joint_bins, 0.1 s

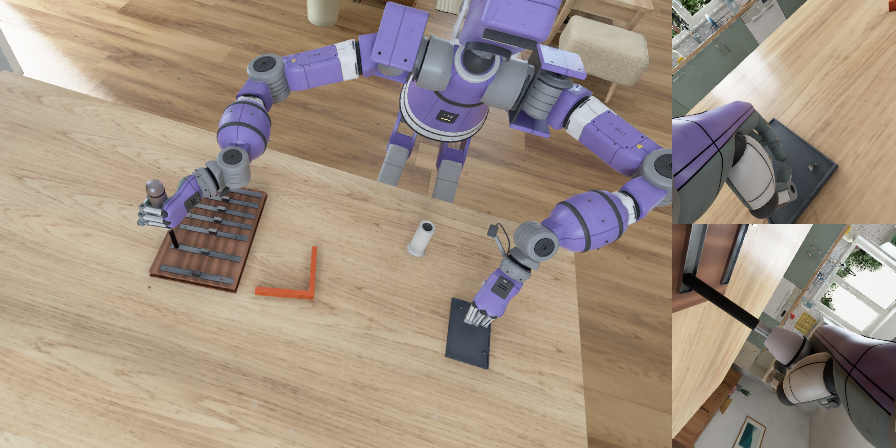R joints 79 67 -48 83 -12 -47 0, 642 -602 156, 27 -96 -7, 96 28 -4, 0, tips 35 64 102, 20 38 68, 6 37 67, -9 33 62. L joints 134 51 -119 110 50 -40 61, 570 150 22, 5 -2 -100, -93 36 -5, 1, tips 18 -35 106, 18 -59 108, 7 -44 74, -10 -40 66. Torso joints 295. Base. Camera 1077 -156 902, -59 -5 -81, -26 96 13

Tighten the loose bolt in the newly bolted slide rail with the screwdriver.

129 128 128 129 129 127 127 0 128 128 128 128 128 128 128 128 128 128 128 128 128 128 128 128 128 128 128 2 128 128 128 128 128 128 128 128 128 128 128 128 128 128 128 128
